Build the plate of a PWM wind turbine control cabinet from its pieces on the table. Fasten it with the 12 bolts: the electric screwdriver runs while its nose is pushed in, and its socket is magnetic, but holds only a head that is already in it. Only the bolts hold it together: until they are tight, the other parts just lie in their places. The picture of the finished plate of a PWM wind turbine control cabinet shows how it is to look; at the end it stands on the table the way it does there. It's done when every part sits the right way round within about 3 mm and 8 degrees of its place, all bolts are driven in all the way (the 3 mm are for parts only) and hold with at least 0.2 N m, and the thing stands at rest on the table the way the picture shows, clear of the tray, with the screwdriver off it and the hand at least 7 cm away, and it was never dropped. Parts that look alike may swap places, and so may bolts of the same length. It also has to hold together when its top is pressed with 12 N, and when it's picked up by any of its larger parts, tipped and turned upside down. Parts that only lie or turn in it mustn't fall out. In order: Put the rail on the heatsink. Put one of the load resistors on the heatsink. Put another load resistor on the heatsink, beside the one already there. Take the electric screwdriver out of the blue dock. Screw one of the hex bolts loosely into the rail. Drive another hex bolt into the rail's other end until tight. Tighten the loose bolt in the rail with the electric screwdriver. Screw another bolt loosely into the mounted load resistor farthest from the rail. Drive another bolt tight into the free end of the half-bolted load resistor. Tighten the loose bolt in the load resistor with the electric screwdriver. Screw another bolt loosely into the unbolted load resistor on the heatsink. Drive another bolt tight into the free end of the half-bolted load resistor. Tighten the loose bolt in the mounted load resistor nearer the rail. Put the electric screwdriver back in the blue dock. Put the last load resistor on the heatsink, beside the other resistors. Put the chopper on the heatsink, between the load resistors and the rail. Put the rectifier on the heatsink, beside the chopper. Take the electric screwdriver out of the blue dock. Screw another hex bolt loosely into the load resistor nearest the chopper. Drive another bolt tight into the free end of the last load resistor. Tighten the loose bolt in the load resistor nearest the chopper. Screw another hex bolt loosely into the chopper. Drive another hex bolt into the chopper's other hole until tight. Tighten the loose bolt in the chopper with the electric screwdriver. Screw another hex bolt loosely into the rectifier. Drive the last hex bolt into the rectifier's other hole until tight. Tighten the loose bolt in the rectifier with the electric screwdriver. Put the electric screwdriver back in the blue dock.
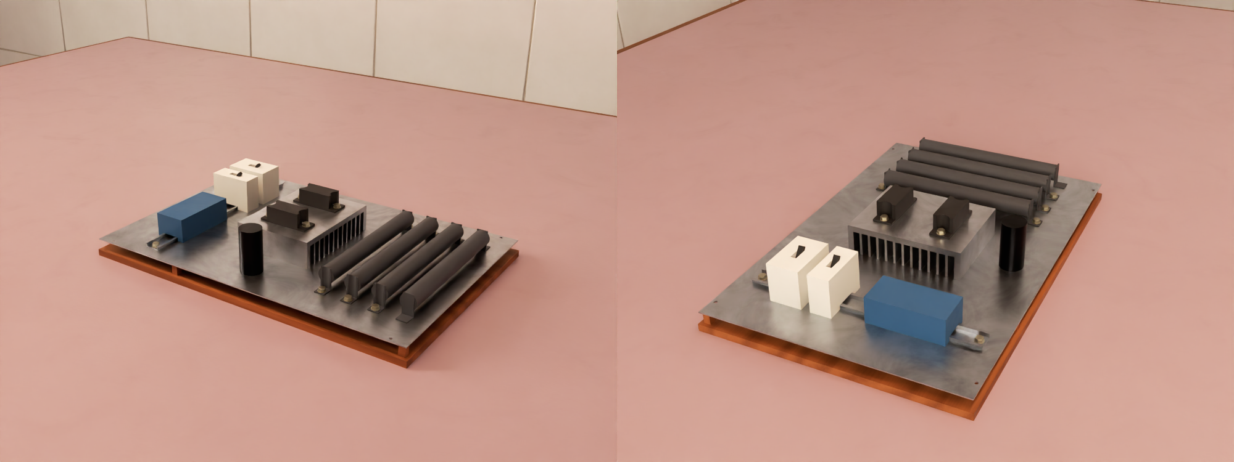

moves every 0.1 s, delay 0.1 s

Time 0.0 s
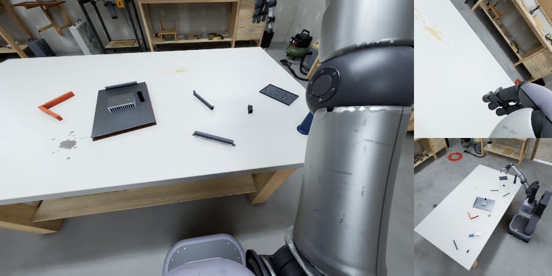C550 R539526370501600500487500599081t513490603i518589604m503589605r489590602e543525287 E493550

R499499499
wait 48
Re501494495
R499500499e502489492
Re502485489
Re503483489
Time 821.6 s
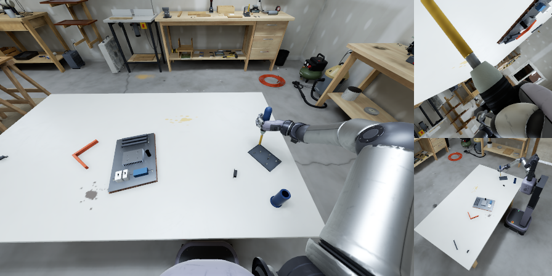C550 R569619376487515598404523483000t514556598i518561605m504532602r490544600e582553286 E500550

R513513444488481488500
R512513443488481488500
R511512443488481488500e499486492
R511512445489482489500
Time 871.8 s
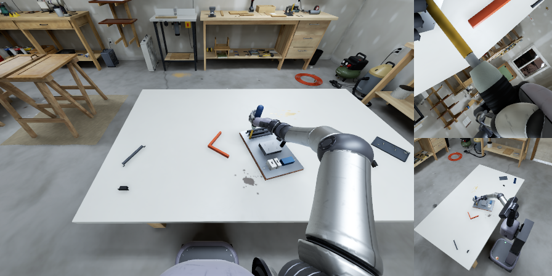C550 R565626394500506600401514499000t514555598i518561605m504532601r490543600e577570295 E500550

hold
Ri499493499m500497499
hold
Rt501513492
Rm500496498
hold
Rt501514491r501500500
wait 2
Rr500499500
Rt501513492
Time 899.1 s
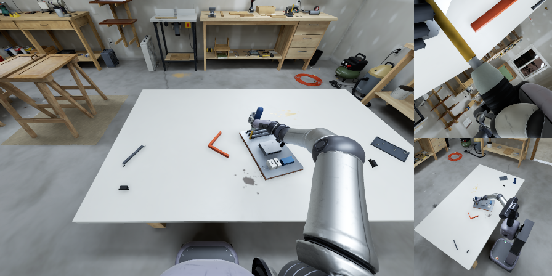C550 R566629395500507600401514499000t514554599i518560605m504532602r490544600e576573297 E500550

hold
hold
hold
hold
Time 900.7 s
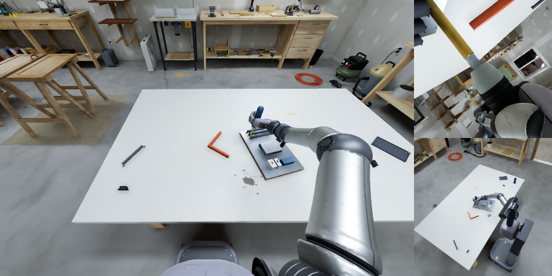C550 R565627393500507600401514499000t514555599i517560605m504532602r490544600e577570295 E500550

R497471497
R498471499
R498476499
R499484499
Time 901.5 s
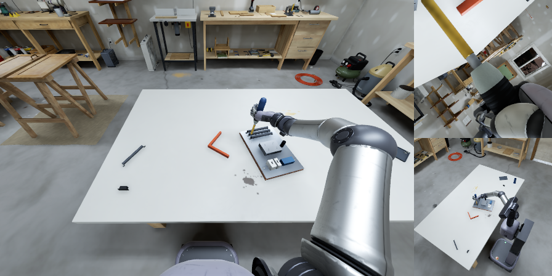C550 R565616393502507600401515501000t514554599i518560605m504532602r490544600e578561293 E500550

R514499490492516499500t501513491
R517499488490520499500t501514491
R519501486489522499500t501513492
R520502486488522499500t501511494
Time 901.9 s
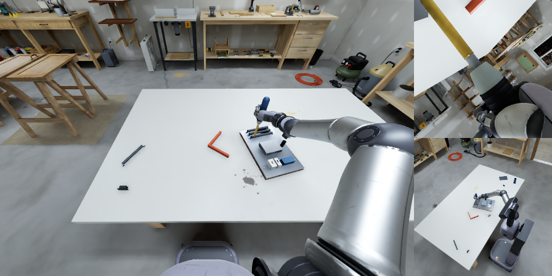C550 R571616391520515597403516517000t514555598i518560605m504532602r490544600e581556289 E500550

R521502486488523499500
R521502487488523499500t501513492
R520502487488523499500
R521502487488523499500
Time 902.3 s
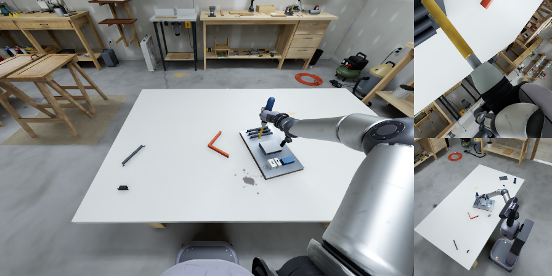C550 R578617387543526586410521538000t514554599i517560605m504532602r490544600e581550285 E500550

R522501487488523499500
R520500489489521499500
R517499490491518499500
R511498493494513500500
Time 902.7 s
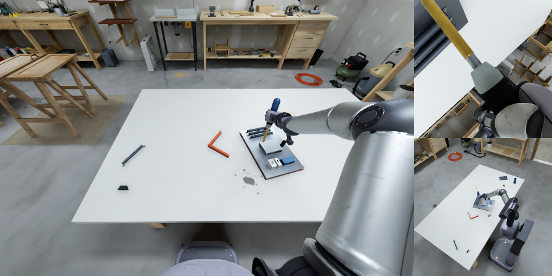C550 R586619382562535570421528555000t514555598i518560605m504532602r490544600e572543287 E500550

R506498496497508500500
hold
R500498499499502500500
hold
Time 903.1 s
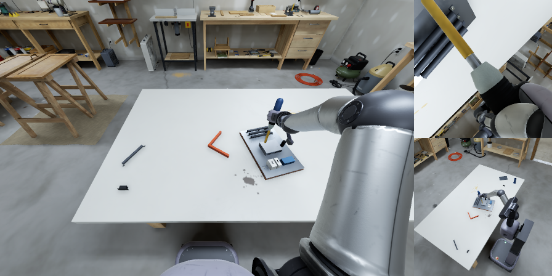C550 R589619381568538563427530561000t514555598i518560605m504532602r490544600e565540289 E500550

hold
hold
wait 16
R500497500501500500500
R503497502502500500500
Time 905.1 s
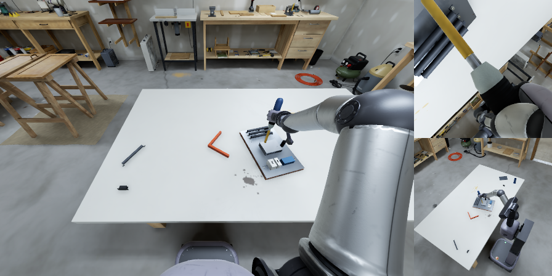C550 R589619381568538562427530561000t514555598i518560605m504532602r490544600e565540290 E500550

R509495508505500499500
R516494514508500498500
R523492520512500496500
R528492523514500496500
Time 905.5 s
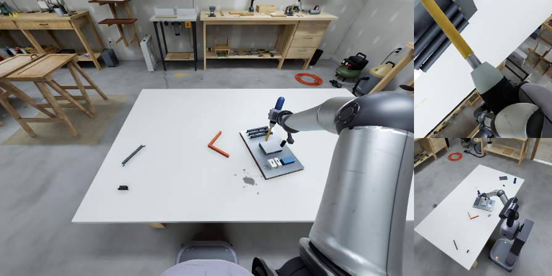C550 R591618384569534564428528563000t514555598i518560605m504532602r490544600e566542290 E500550

R530492524516500495500
R532493524516500495500
R530494523515500495500
R528497521514499496500
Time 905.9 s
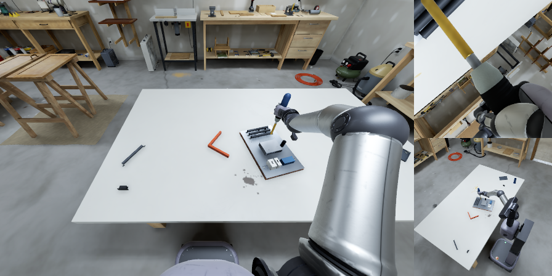C550 R601616392570520568429522567000t514555598i518560605m504532602r490544600e571551293 E500550

R521504515511499497500
R513511509507500498500
R505517504
R499518501502500499500
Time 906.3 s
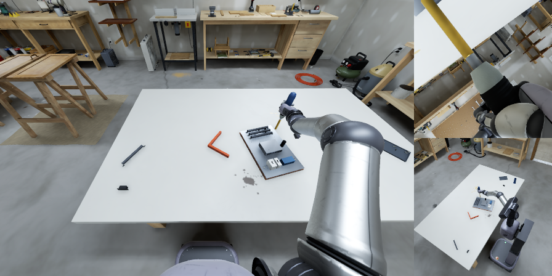C550 R608617398571509570429516569000t514555598i518560605m504532602r490544600e573562295 E500550

R497514499
R498508499
R498504499
hold
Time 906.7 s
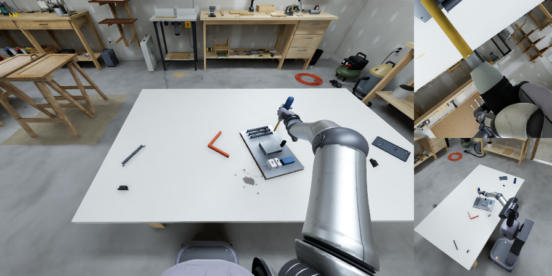C550 R609622398571507571429515569000t514555598i518560605m504532602r490544600e573567297 E500550

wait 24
Rt502512492
hold
hold
Rt501511493
R499499499t501511494
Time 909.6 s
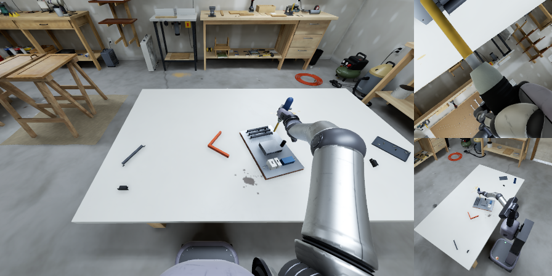C550 R608623398571506571429515569000t514556598i518560605m504532602r490544600e573568297 E500550

R498500499
R497503499
R496504499t501513492
R496505499t502514491
R497504499
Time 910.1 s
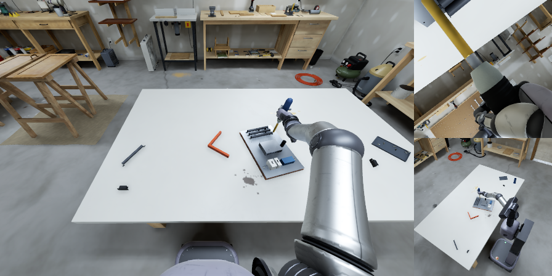C550 R608624398571507570429515569000t514554599i518560605m504532602r490544600e572569297 E500550

Rt501512492
R498501498t501511493
hold
hold
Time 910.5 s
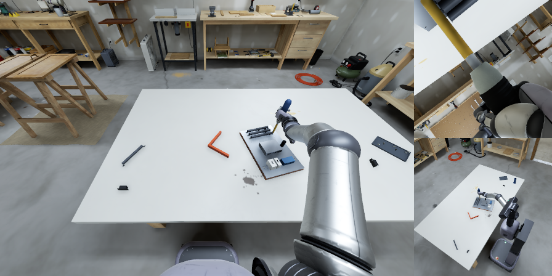C550 R608625398571506571429515569000t514555598i518560605m504532602r490544600e572570298 E500550

hold
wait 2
Rt501511494
R499498499
R499499499
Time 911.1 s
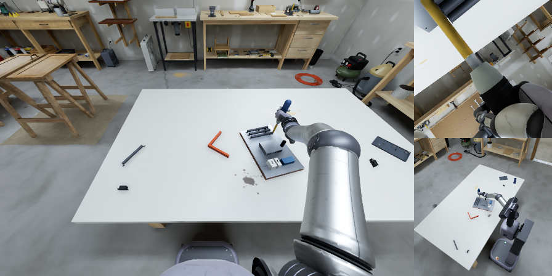C550 R608626398571506571429515569000t514555599i518560605m504532602r490544600e572570298 E500550

R499501499t501513492
R499502499
R500502499e504505499
R500502499
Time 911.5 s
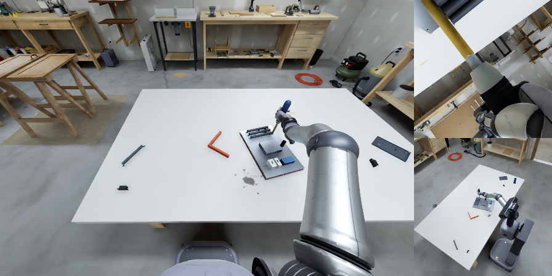C550 R608626398571506571429515569000t514555598i517560605m504532602r490544600e572571298 E500550

R500503499
R501504499
R501505499
R501506499
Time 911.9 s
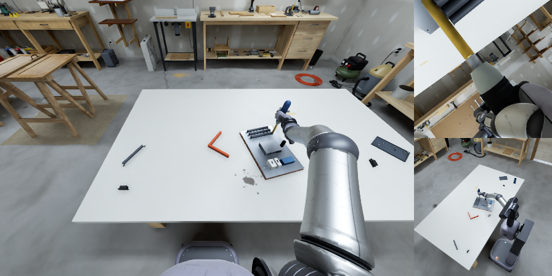C550 R608627399571507571429515569000t514555598i517560605m504532602r490544600e573572298 E500550

R500506499
hold
R499506500
R500506500
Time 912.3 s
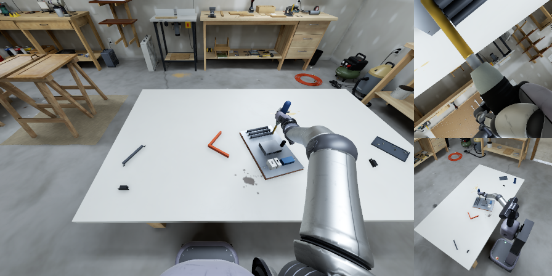C550 R608628399570507571429515569000t514555598i517560605m504532602r490544600e573573298 E500550

R500505499
R500506498
R500506499
hold
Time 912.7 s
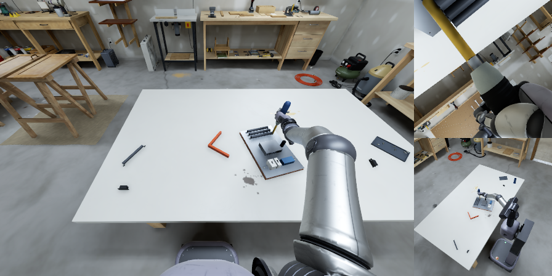C550 R608628399570507571429515569000t514555598i517560605m504532602r490544600e573574298 E500550

hold
hold
hold
hold
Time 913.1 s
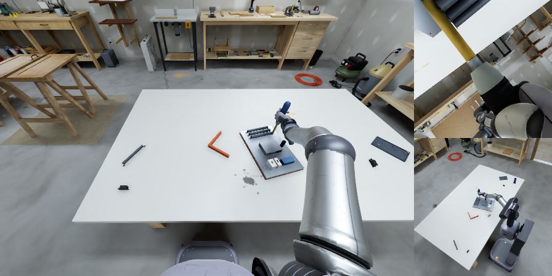C550 R608629399570507571429515569000t514555598i517560605m504532602r490544600e573574298 E500550

hold
hold
hold
hold
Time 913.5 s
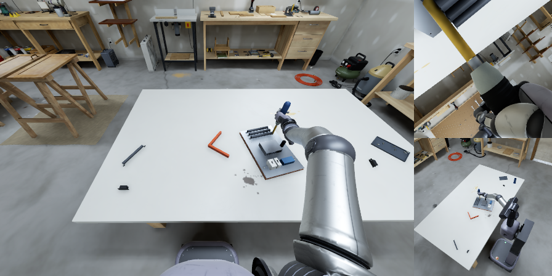C550 R608629399570507571429515569000t514555598i517560605m504532602r490544600e573574298 E500550

hold
Rt502512492m500497498
hold
Rt502512493
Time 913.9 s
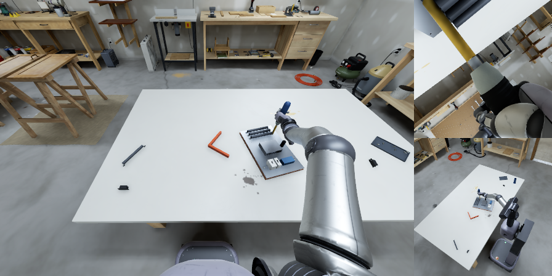C550 R608629399570507571429515569000t514555598i518560605m504532601r490544600e573574298 E500550

Rt501511494m500497499
hold
Rt502513492
Rt502514491
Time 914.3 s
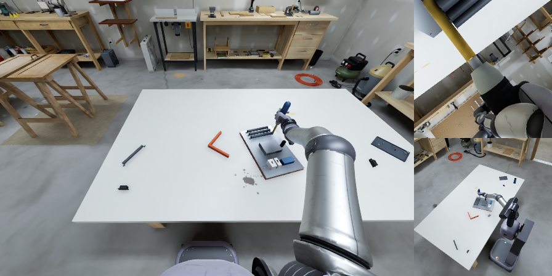C550 R608629399570507571429515569000t514553599i517559605m504533602r490544600e573574298 E500550

hold
Rt501512493
hold
hold
Rt502513492
hold
hold
Rt501512493
Rm500496497
hold
hold
Rt502513492m500497499
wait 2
R499503499
R499500499t501512493m500496497
R498497498
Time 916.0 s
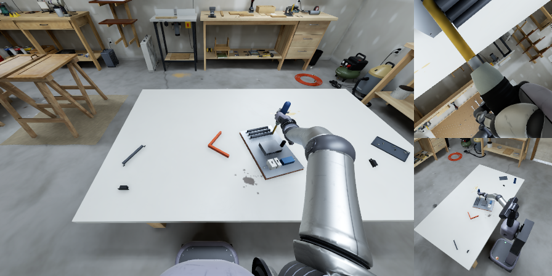C550 R608629399570507571429515569000t514555598i517560605m504533602r490544600e573574298 E500550

R498495498
R498492499m500497499
R499488499t502513492
R500482499
